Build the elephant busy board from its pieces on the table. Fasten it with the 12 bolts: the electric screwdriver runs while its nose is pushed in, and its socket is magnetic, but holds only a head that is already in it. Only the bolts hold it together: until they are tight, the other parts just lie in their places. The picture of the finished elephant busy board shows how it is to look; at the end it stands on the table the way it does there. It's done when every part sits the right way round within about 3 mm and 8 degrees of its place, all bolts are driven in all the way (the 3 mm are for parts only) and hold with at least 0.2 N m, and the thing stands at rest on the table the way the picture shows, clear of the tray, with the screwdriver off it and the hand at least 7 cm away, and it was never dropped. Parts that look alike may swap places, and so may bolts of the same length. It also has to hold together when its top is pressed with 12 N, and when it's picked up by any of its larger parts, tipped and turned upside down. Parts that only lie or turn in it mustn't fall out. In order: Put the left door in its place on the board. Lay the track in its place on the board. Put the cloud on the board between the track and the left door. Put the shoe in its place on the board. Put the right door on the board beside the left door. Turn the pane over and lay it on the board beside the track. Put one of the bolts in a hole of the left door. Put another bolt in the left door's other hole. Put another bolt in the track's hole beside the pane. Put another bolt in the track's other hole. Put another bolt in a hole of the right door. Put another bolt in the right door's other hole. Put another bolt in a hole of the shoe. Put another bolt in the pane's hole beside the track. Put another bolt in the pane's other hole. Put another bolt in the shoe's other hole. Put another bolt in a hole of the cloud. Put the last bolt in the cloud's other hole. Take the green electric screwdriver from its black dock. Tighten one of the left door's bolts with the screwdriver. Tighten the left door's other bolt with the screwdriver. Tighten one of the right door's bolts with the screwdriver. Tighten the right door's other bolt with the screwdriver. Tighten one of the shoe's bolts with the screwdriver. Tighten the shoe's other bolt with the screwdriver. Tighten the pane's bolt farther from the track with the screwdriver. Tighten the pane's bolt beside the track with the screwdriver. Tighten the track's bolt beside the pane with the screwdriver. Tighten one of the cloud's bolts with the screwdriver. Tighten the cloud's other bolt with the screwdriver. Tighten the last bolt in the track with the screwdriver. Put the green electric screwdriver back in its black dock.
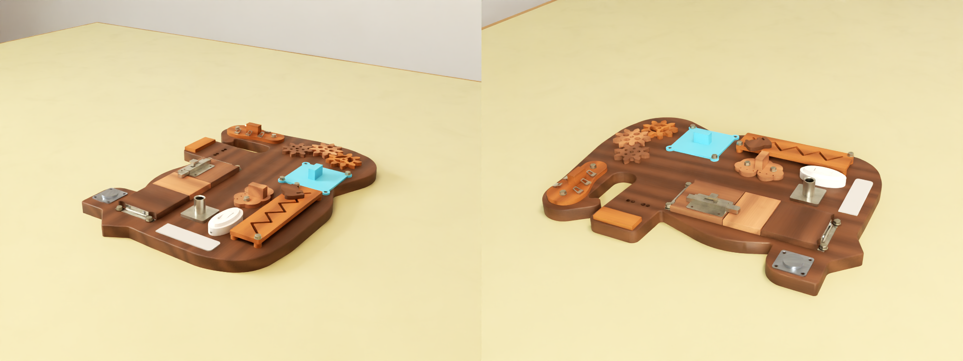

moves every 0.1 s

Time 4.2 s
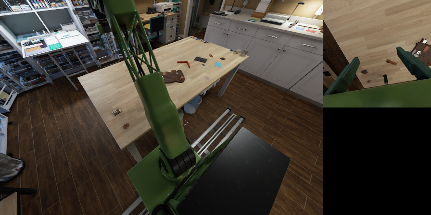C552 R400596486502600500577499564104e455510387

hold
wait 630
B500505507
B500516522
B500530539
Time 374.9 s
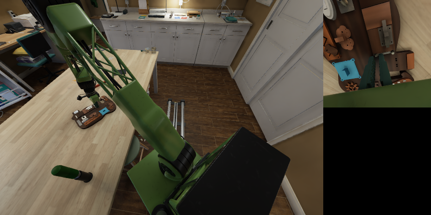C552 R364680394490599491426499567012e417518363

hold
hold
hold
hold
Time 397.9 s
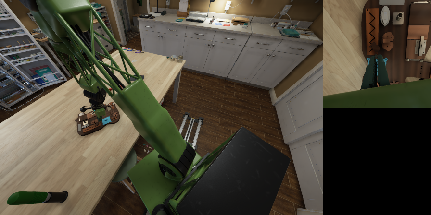C552 R385673355476595481432497573006e427502348

hold
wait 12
R500501500
R501503501500501499500
R501505501
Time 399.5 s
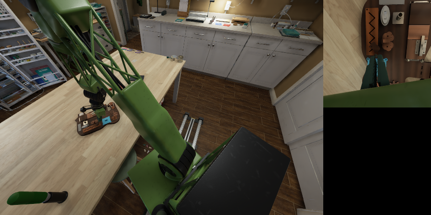C552 R385674356476595481432497573006e427502349

R501506500
R501505500
R500504500
R500503500
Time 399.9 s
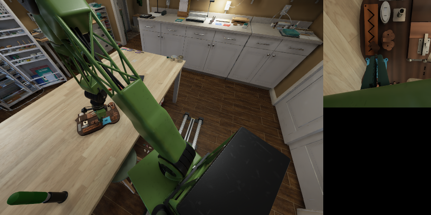C552 R386676356477595482432498574006e425504350

hold
hold
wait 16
R500501500
hold
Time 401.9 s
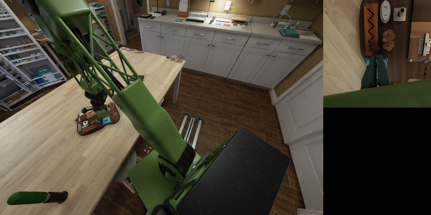C552 R386676356477595482432498574006e425504350

R500501499
R500501499
R500502500
hold
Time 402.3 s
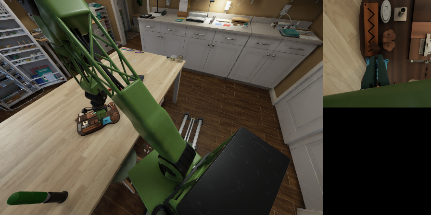C552 R386677355476595481432498573006e425504350

R500500500
hold
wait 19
R500499501
hold
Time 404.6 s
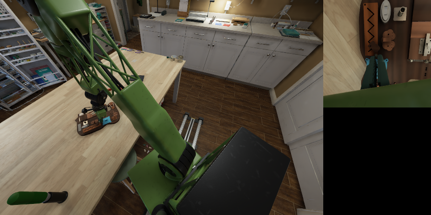C552 R386677356477595482432498574006e425504350

hold
R500501500
R500502500
hold
R500501500
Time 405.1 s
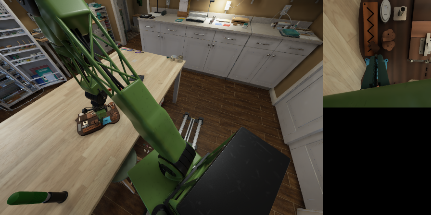C552 R386677356477595482432498574006e425505350

R500502500
R500503500
R500503500
R500502500
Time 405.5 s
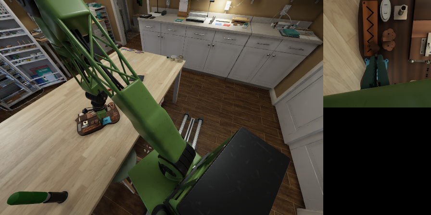C552 R386678356477595482432498574006e424505351

R500502500
hold
R500501500
R500502500
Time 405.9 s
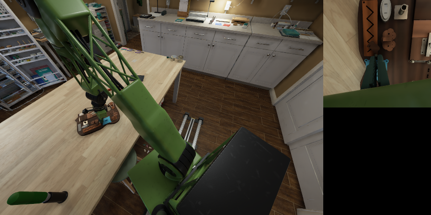C552 R386679356476595481432498574006e423506351

hold
R500500500
hold
hold
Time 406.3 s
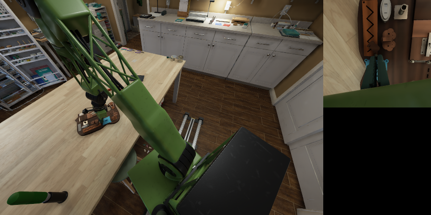C552 R386679356476595482432498574005e423506351

hold
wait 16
R500500500500500500514
R500500500500500500506
hold
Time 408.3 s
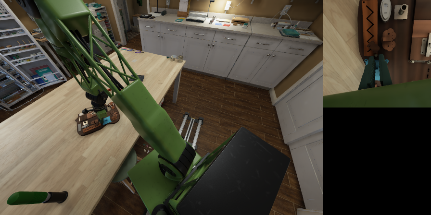C552 R386679356477595482432498574012e423506351

hold
hold
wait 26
R500492500
R500478501
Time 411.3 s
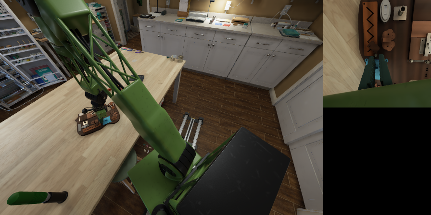C552 R386676356477595481432498574012e424505350

R503473507502499499500
R507479518504497497500
R510488526504496495528
R513495532505496494500
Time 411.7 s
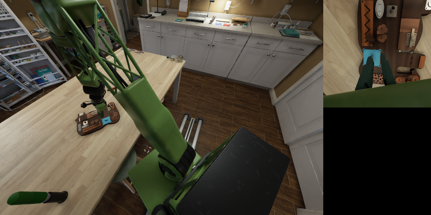C552 R389668364482597485429498571027e432498348

R515501536507495493500
R515504538508494493500
R516503539508494493500
R515503540508494493500
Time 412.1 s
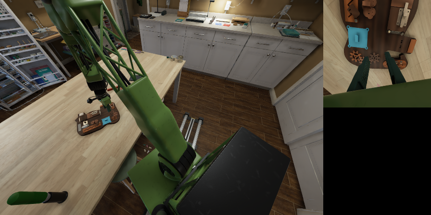C552 R396669380493600495423498564040e435499353

R516503540509494493500
R516504540509494493500
R517503541509494493500
R516502543509494494500
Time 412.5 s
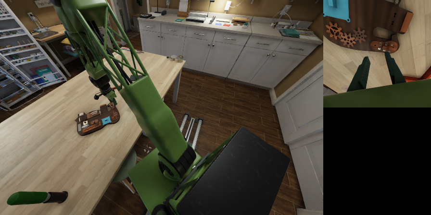C552 R403670397502600507418498557040e437501359

R517502543510494494500
R517503544510494493500
R517503546511493493500
R518503547511493494500
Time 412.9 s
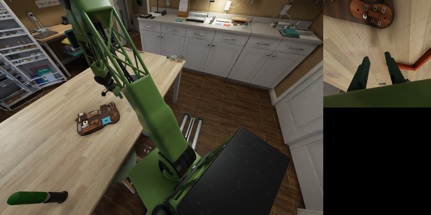C552 R410671416510597522412498548040e438504366

R519502547511493494500
R518502548512493494500
R517502548512493495500
R517503549512493495500
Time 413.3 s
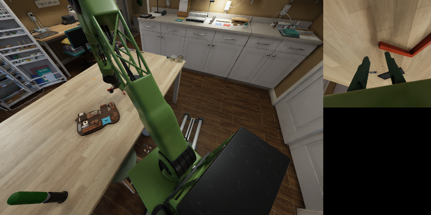C552 R418672437514591538408498539040e441508374

R519503550512493495500
R519503550513493495500
R519501550513493496500
R518502550513493496500
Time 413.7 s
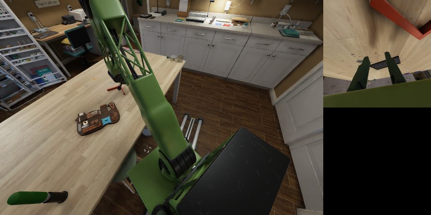C552 R426673458515582555404498529040e444514384

R519502550513493496500
R518501550513493496500
R518501551513493497500
R518502550513493497500
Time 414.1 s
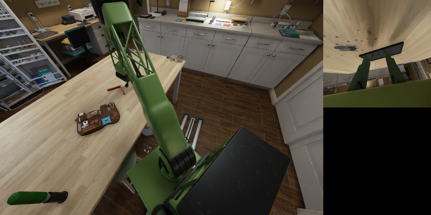C552 R434673479513570570402499519040e449521395

R519503549513493498500
R517502547513493498500
R516501542512493498500
R512502533509495499500
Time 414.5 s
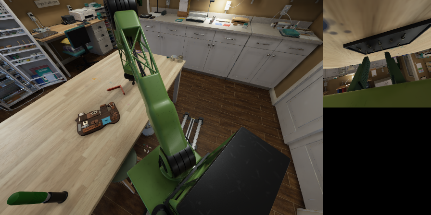C552 R440674498507557582400499509040e455529406

R509502522506497499500
R505501511504498499500
R501500503502499500500
hold
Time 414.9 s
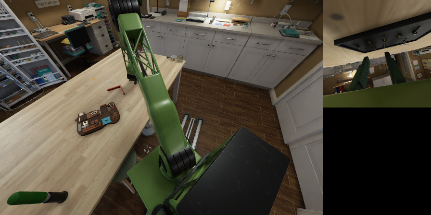C552 R442674502505553585400499507040e458532410

hold
hold
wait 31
R500500500500500500472
R500502500
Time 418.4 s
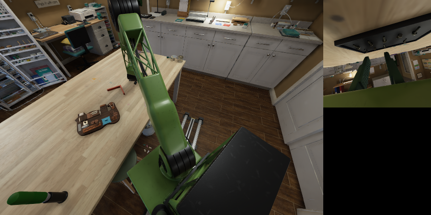C552 R442674502505553585400499507030e458532410

R499505500
R499507501
R499508500
R500507500
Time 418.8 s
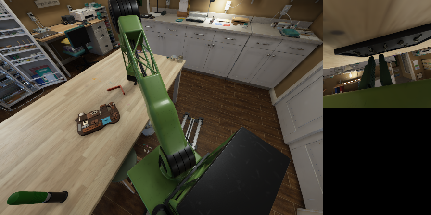C552 R442677502505553585400499507012e457534411

R500506500
hold
R500501500
hold
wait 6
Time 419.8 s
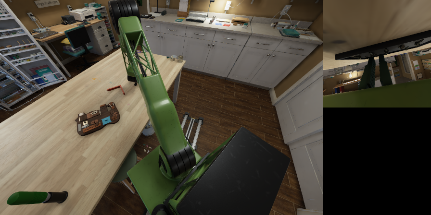C552 R442678502505553585400499507012e456536412

R500500500500499500488
hold
R500500500500500500500
hold
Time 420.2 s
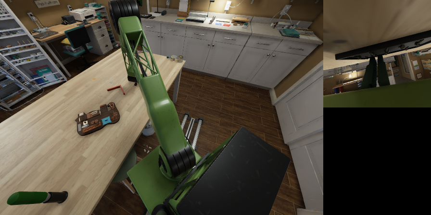C552 R442678502505553585400499506006e457536412

hold
hold
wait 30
R500491500
R500478500
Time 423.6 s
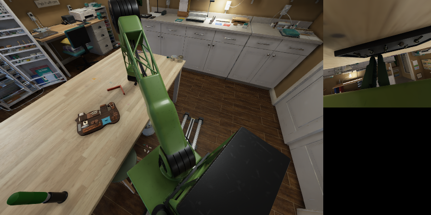C552 R442676502505553585400499506006e457535411

R499472497499504500500
R496478492496509500500
R492487488495513500500
R491494485494516501500
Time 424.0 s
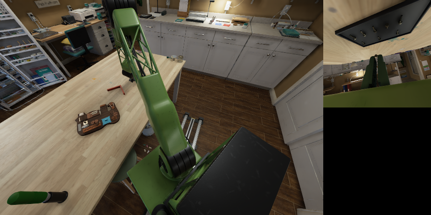C552 R440667499516557580402499520006e455527404

R490499483494518501500
R490498482494518502500
R490498482493518502500
R490499483493519503500
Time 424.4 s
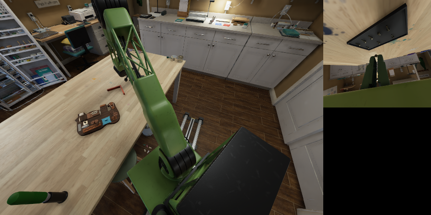C552 R436667492534565568411499545006e447526398

R489499482494519503500
R489499481494518504500
R489498481494518504500
R489499482494518504500
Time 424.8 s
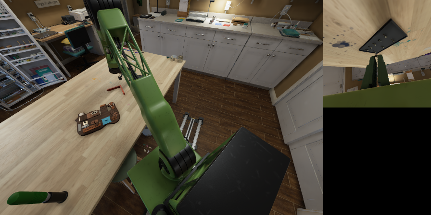C552 R431666484546572552426499567006e441526395

R489500482495518504500
R489499482495518505500
R489498482495518506500
R489498483496518506500
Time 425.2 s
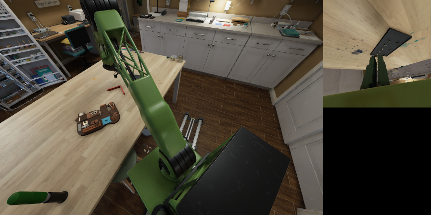C552 R427666477551579533446499584006e438527394

R489498483497518506500
R488498483497519506500
R489498482497518506500
R488499482497518506500
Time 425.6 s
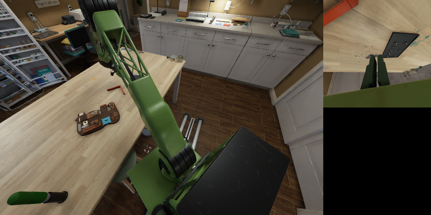C552 R422665469551585517471498596006e437527393

R488498482497518506500
R488498483498518507500
R488499483499518507500
R488499483499518507500
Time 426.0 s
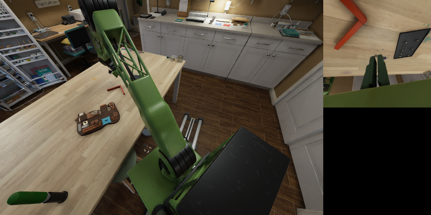C552 R417664462544590502498499600006e437526393

R487499483500518507500
R487497482500518507500
R487497482501518507500
R487498483501518507500
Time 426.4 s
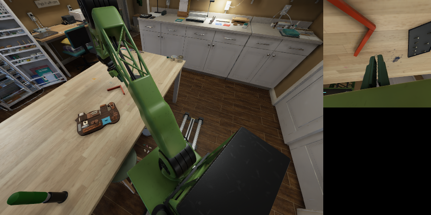C552 R412663455536593494521499598006e439523391

R487498484501518507500
R487498484502518507500
R487498484502518506500
R487498484503518506500
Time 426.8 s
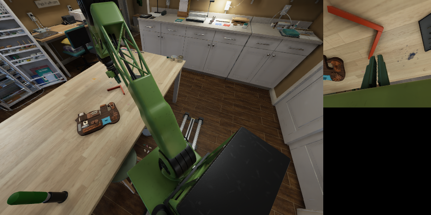C552 R406662447523597488549499587006e440520388

R487499484503518506500
R487497483504518506500
R487497485504518506500
R487498484504518505500
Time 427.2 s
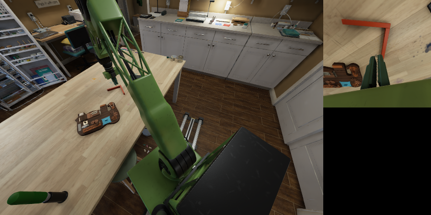C552 R401662440512599490571499571006e441515383

R487498485505518505500
R487498485505517505500
R487497485505517504500
R487498485505518503500
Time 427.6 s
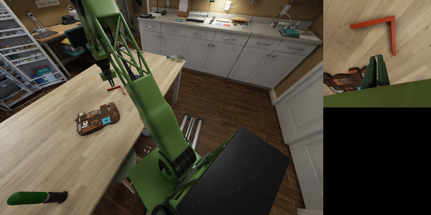C552 R396661433504600495587499550006e441511377

R488497484506518503500
R488497485507518503500
R488498485506518503500
R488498486506518502500
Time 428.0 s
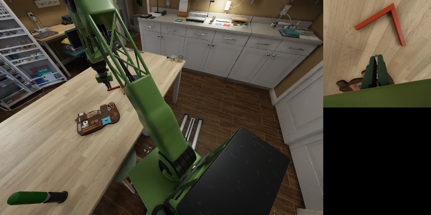C552 R391660427500600503596500528006e439507370

R488497486507517502500
R488497485507517501500
R489497485507518501500
R489498485507518500500
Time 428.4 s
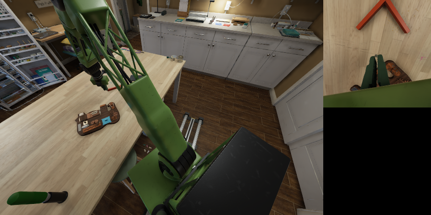C552 R385659420500599515600500499006e435504363

R489497485507518499500
R488497485507518499500
R488497485506518499500
R489497485506518498500
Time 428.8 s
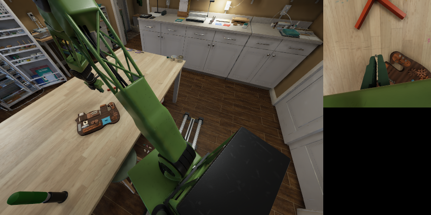C552 R380657413507597523596500472006e430503355

R489497486506518498500
R490498486506517498500
R492499487505514498500
R495499491504510498500
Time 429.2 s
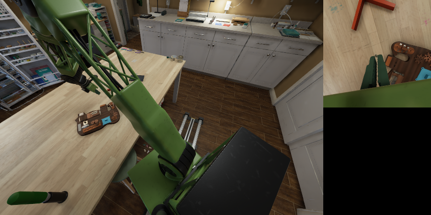C552 R376657407515595528587500451006e424505349

R497499495502506498500
R498500498501503499500
hold
R500500500
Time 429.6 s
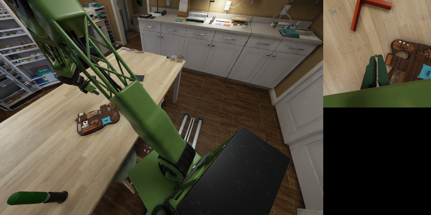C552 R375656406518594529585500448006e422505348

hold
B499501499
B497506498
B493514495
B489523492
